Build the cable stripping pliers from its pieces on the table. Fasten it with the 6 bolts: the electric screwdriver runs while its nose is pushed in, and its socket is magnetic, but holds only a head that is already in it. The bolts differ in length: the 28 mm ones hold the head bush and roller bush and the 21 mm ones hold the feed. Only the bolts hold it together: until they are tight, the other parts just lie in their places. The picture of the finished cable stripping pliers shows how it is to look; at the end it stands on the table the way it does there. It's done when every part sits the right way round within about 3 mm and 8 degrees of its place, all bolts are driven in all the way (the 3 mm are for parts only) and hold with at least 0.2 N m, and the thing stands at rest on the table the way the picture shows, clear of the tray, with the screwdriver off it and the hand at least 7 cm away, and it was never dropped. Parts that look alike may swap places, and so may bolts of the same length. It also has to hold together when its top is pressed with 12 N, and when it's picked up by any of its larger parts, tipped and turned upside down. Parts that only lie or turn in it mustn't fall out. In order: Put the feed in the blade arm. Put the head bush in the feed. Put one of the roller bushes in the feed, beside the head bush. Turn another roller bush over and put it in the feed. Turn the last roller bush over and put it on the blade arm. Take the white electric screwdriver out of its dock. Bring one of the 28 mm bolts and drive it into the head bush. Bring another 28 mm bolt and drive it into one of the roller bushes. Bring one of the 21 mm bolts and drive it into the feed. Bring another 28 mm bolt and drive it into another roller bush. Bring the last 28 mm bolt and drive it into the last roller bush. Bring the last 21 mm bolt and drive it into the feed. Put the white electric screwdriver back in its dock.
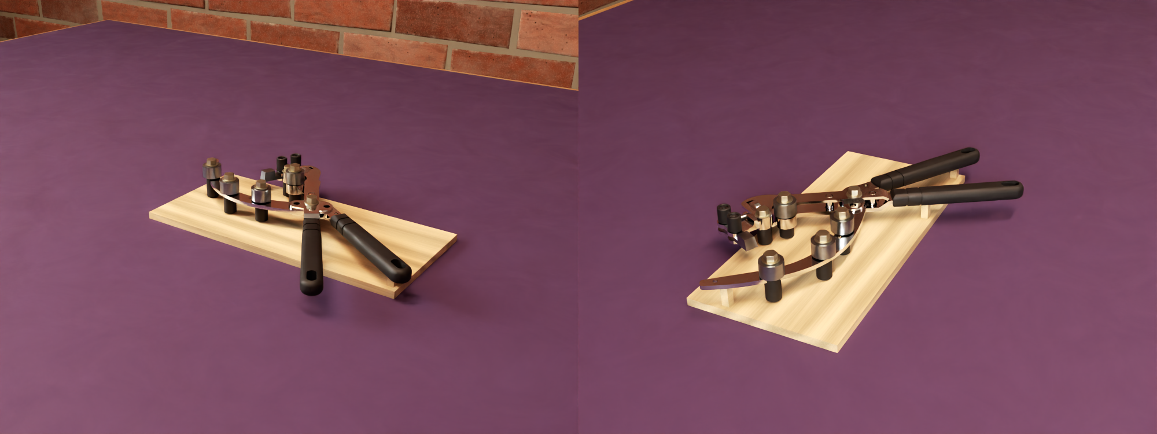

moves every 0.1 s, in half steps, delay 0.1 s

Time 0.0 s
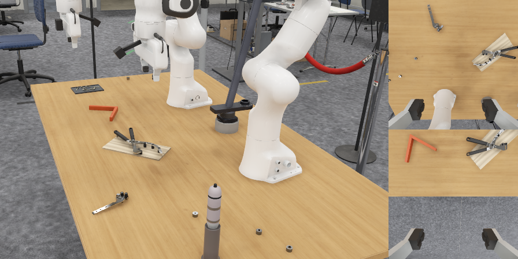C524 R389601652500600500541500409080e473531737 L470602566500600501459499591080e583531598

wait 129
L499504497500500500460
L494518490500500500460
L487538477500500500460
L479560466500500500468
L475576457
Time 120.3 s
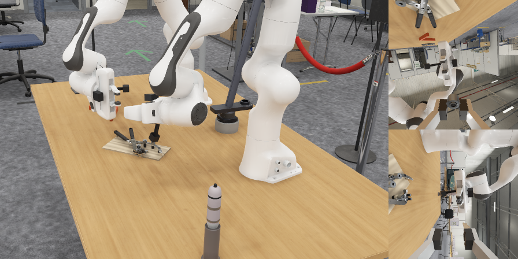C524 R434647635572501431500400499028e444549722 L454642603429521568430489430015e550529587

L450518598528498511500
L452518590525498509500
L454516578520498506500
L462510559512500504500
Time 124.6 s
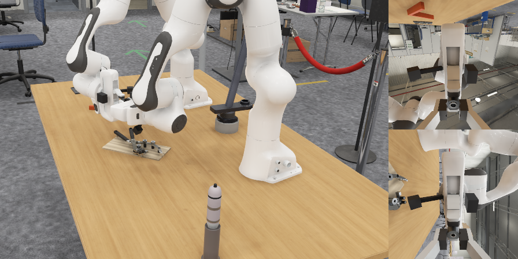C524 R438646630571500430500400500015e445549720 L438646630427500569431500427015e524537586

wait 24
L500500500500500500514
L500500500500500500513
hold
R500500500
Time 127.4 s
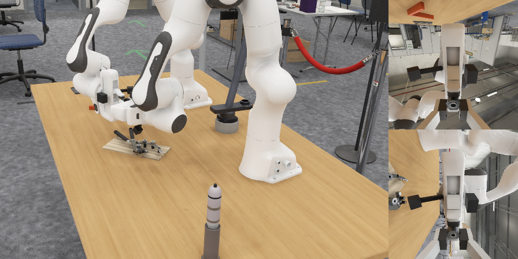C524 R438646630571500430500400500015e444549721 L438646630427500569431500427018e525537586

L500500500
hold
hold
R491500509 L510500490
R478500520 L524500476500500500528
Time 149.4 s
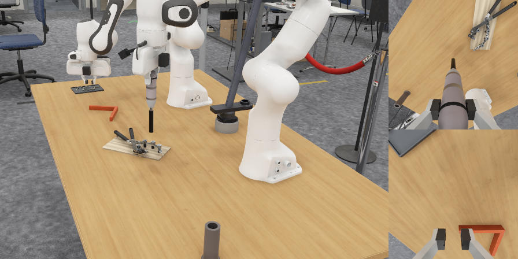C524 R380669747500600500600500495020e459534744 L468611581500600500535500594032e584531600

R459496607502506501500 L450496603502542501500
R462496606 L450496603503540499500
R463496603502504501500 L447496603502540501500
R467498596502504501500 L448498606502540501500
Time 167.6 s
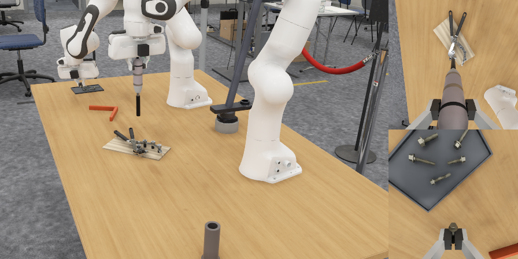C524 R368680763517598502595484473004e439547740 L454612613500600500582500557032e569528596

R560488396494534472500
R560490396495534470500
R559490393498534470500
R559490393501534469500
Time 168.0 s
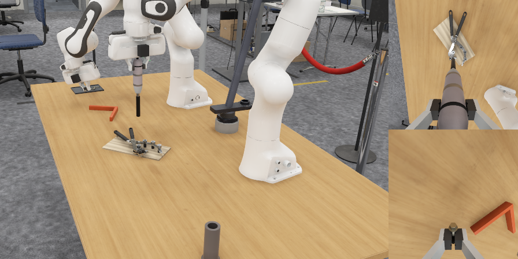C524 R380678741535593491580466451004e444544735 L454612613500600500582500557032e568528596

R558488395501532469500
R558488395503532468500
R558488395504532466500
R558488395504530466500e503508470
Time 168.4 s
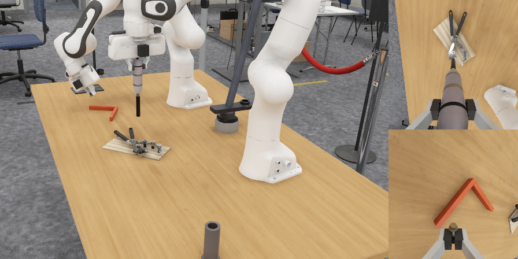C524 R391675719551584482557451433004e446544732 L454612613500600500582500557032e569528596

R557490397506528467500
R558490395509528466500
R557490397510528464500
R557490397511526463500
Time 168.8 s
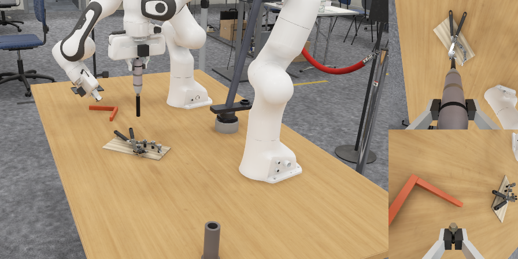C524 R403673697565571474528445421004e446545726 L454612613500600500582500557032e569528596

R560488396511524463500
R560488396511522463500
R560488396513520462500
R558488395513520462500
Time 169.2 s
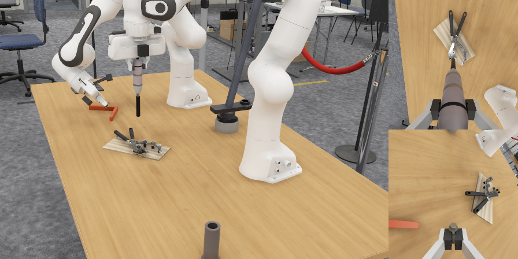C524 R415671676577555467499449414004e446549720 L454612613500600500582500557032e569528596

R559488393514518460500
R558490395514516460500e495532459
R558490395516514461500
R557488397516514461500
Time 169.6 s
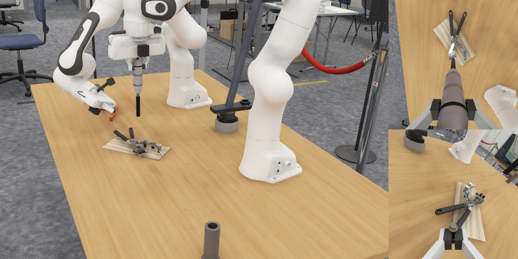C524 R427668654585536462476463410004e444554713 L454612613500600500582500557032e569528596

R557488397517512459500
R558488399517510459500
R557490401517508459500
R556490407517508464500
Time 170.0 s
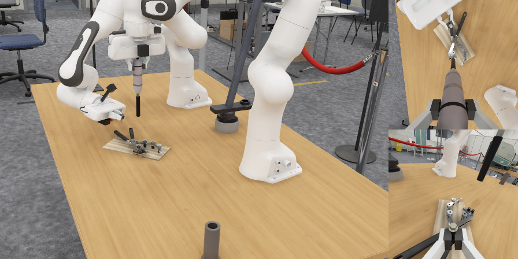C524 R438666632590516459461484409004e443562705 L454612613500600500582500557032e569528596

R558494424511504474500
R557498444506504485500e516514474
R548502465
R538502479
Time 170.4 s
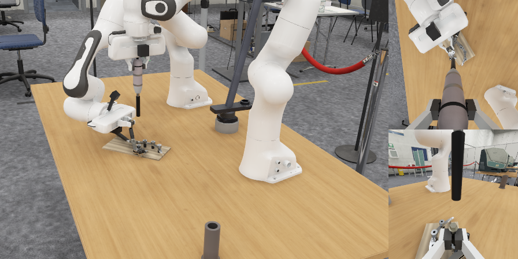C524 R450664616590502457457500410004e444568699 L454612613500600500582500557032e569528596

R519502490
hold
hold
hold
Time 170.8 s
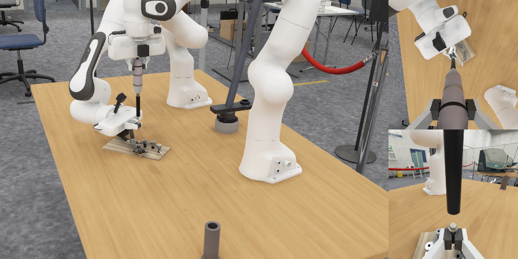C524 R455664613590502456456501410004e446568698 L454612613500600500582500557032e569528596

R500500500
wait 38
L502506501
L502518501
L502524501
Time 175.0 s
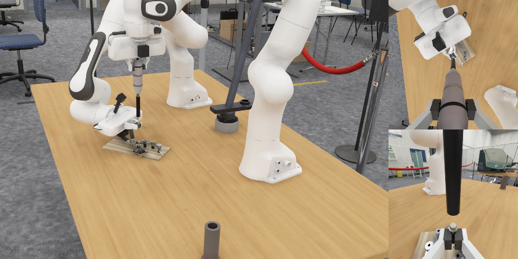C524 R455664613590502456456501410004e446568698 L454613613500600500582500557032e568528596

L500522500
R500498500 L500516500
L500512500
L502510501
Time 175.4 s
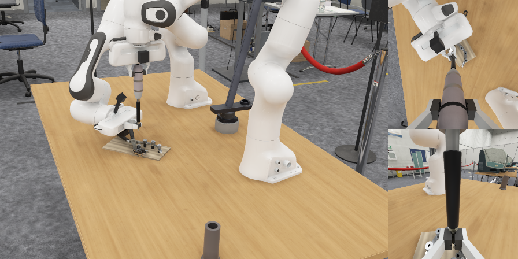C524 R455664613590502456456501410004e446568698 L454617613500600500582500557032e567528596

L502510501
L500512500
L500514500
hold
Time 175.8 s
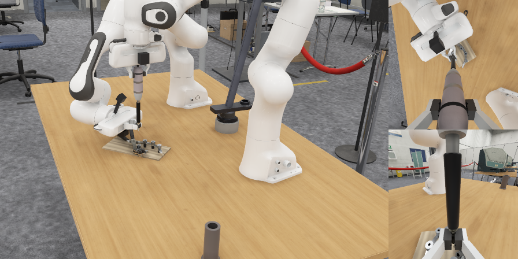C524 R455665614590502456456501410004e446568698 L454619614500600500582500557032e566528596

hold
L502502501
L503498499
L502498501
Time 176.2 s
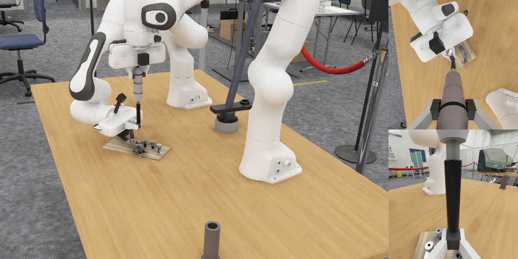C524 R455665613590502456456501410000e446568698 L454619614500600501582500557032e566528596

hold
L500502500
hold
hold
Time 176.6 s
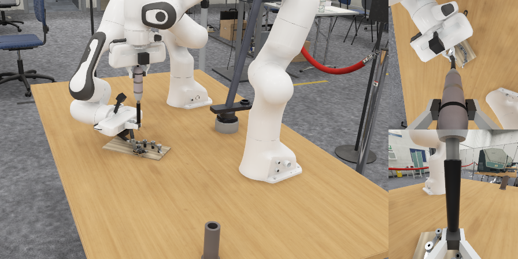C524 R455664613590502456456501410000e446568698 L454618614500600501582500557032e566528596

hold
hold
hold
hold
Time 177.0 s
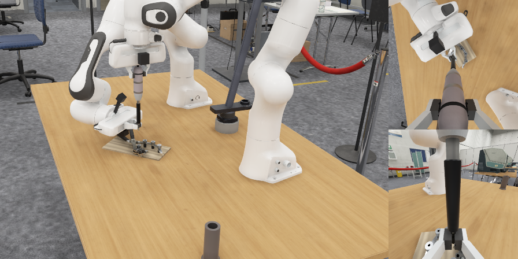C524 R455664613590502456456501410003e446568698 L454619614500600501582500557032e566528596

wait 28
R500500500500500500520
hold
hold
R500498500
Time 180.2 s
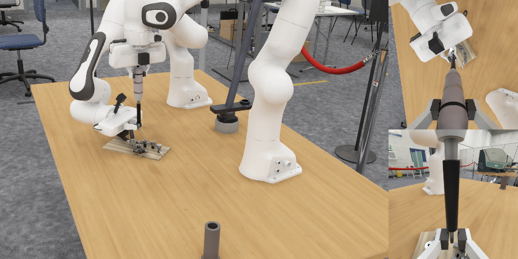C524 R455665613590502456456500410019e446568698 L455619614500600501582499557032e566528596

R497500501
R484502509
R466502518502500501482
R454506527509504509500
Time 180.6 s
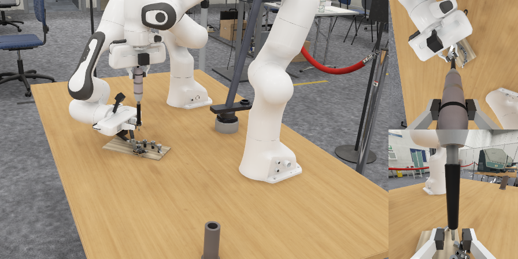C524 R453664615590502456456501410024e445568698 L454619614500600500582500557032e566528596

R456510536517508520500
R461516543526516532500
R468524547533524540500 L500500500
R475528548536532547500 L499516502
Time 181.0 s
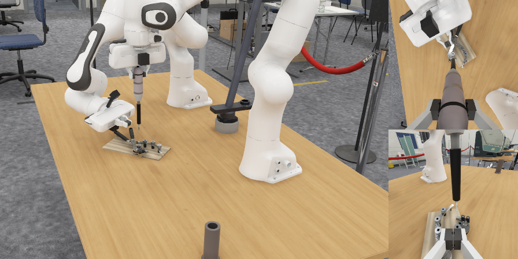C524 R444667623584523450448506415001e447562702 L454619614500600500582500557032e566528596

R473530551537536549500 L497534501
R475526548531536544500 L499546502
R477524540523532537500 L499542502
R485532528515522526500 L499536502
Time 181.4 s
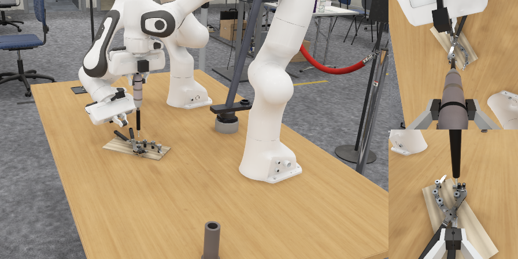C524 R438673633557557442426505432001e459548709 L454626614500600500582500557032e563528596

R493540517509514516500 L498528499
R497542510 L501520498
R501532503503502504500 L500510500
R500520500
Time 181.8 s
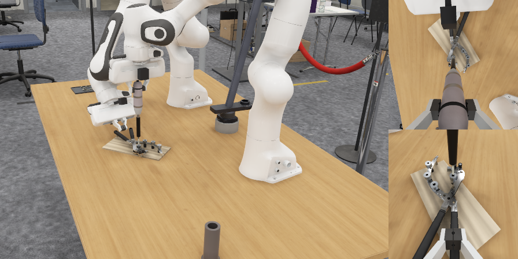C524 R437680636546566441420501439001e461547708 L454632614500600500582500557032e559528595

R503514499
hold
hold
R500500500
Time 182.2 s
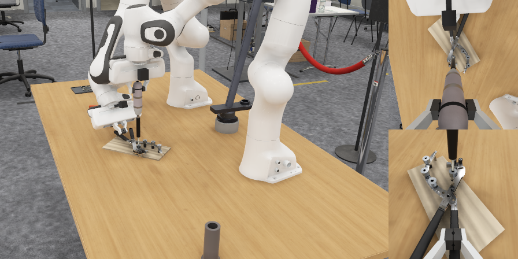C524 R437682636546567441420501440001e460549707 L454632614500600500582500557032e559528595

hold
hold
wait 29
L503500499
L503502499
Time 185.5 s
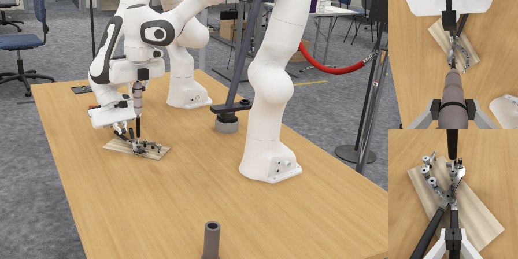C524 R437682636546567441420501440001e460549706 L454632614500600500582500557032e559528595

L503502499
L500502500
L500504500
L500504500
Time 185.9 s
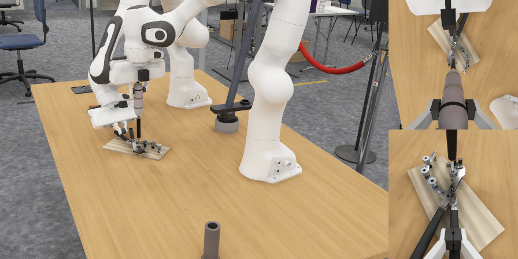C524 R437682636546567441420501440001e460549707 L454633614500600500582500557032e559528595

L500504500
L500504500
L500504500
L500504500
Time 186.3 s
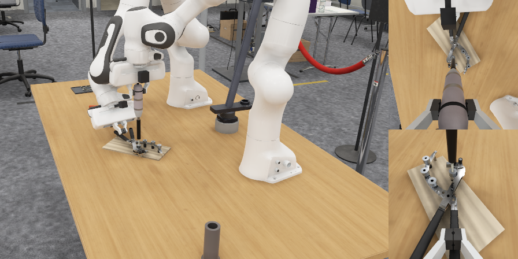C524 R437682636546567441420501440001e460549707 L454634614500600500582500557032e558528595

L500504500
L500504500
L500502500
L500502500
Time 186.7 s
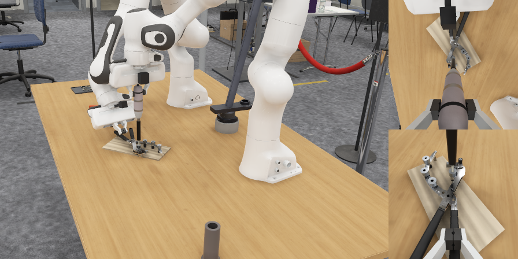C524 R437682636546567441420501440001e460549707 L454636614500600500582500557032e557528595

L500504500
L500504500
L500504500
L500504500
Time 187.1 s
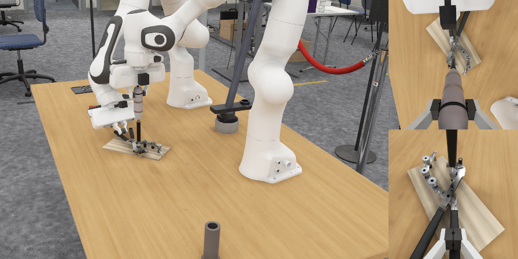C524 R437682636546567441420501440001e460549707 L454637614500600500582500557032e557528595

L502506501
L500504500
L500504500
L500504500
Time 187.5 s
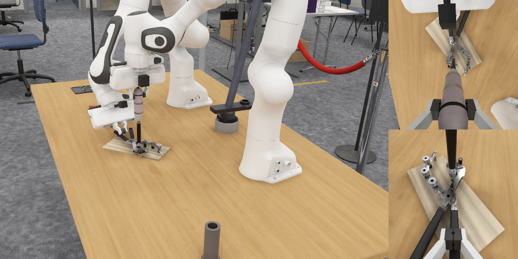C524 R437682636546567441420501440001e460549707 L454638614500600500582500557032e556528595

L500504500
L500504500
L500498500
hold
hold
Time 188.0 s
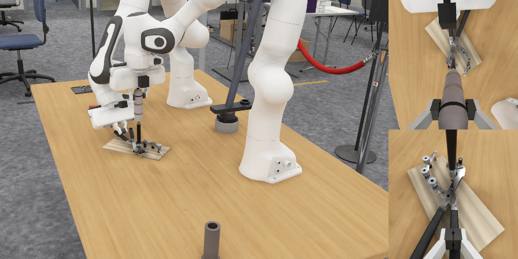C524 R437682636546567441420501440001e460549707 L454639614500600500582500557032e555528595

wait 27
L500494500
L498494499
L498496499
L498502499
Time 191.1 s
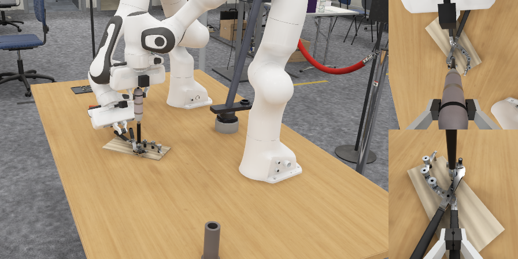C524 R437682636546567441420501440001e460549707 L454638614500600500582500557032e556528595

L500504500
L500504500
L500504500
L500504500
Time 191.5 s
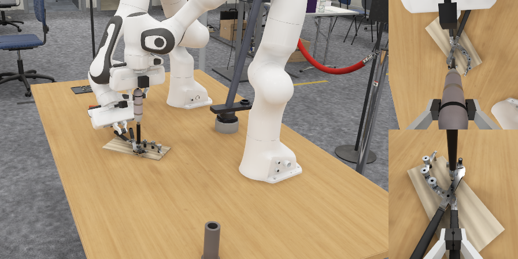C524 R437682636546567441420501440001e460549707 L454639614500600500582500557032e555528595

hold
L500498500
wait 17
L500502500
L500506500
L500508500
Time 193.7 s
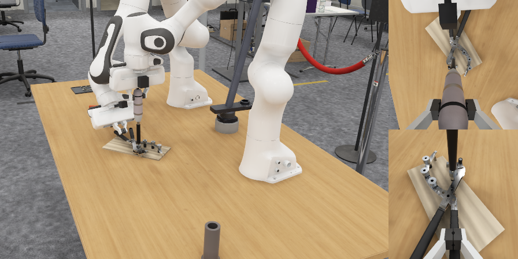C524 R437682636546567441420501440001e460549707 L454639614500600500582500557032e555528595

L500510500
hold
L501508498
L503510499
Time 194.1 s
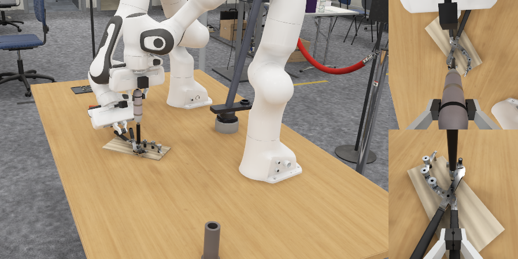C524 R437682636546567441420501440001e460549707 L454639614501600500582499557032e554528595

hold
L502510501
L500512500
hold
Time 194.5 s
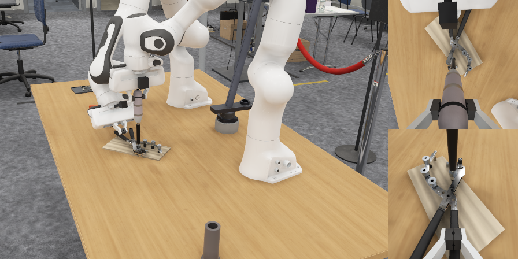C524 R437682636546567441420501440001e460549707 L454640614500600500582499557032e554528595

hold
L503512499
hold
hold
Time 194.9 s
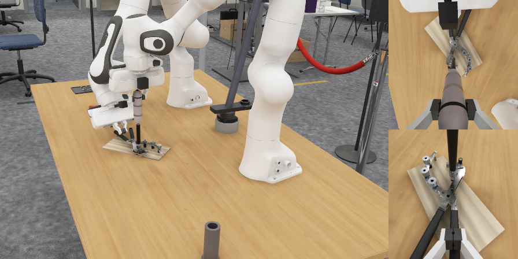C524 R437682636546567441420501440001e460549707 L454640614501600500582499557032e553528595

L502512501
hold
hold
hold
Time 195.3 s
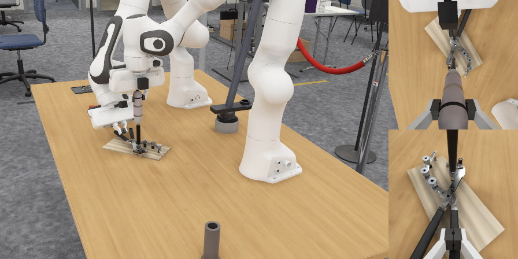C524 R437682636546567441420501440001e460549707 L454640614501600500582499557032e553528595

L501512498
hold
hold
hold
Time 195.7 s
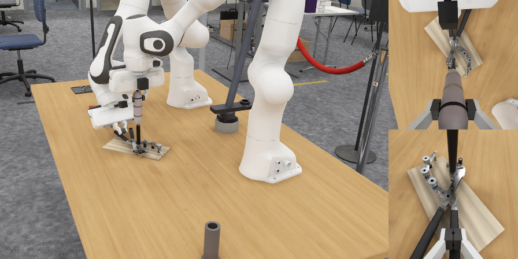C524 R437682636546567441420501440001e460549707 L454641614501600500582499557032e553528595

hold
L502512501
hold
hold
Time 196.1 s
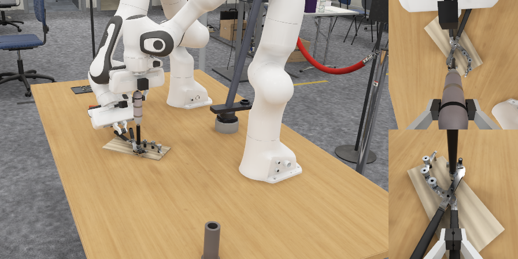C524 R437682636546567441420501440001e460549707 L454641614501600500582499557032e553528595

hold
hold
L503512499
hold
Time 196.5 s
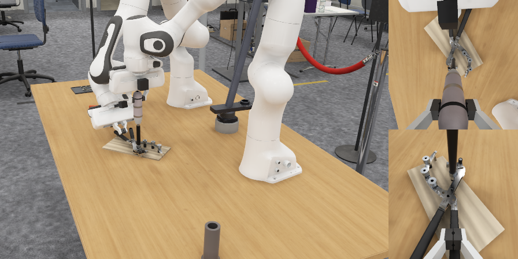C524 R437682636546567441420501440001e460549707 L454641614501600500582499557032e553528595

hold
L500512500
hold
hold
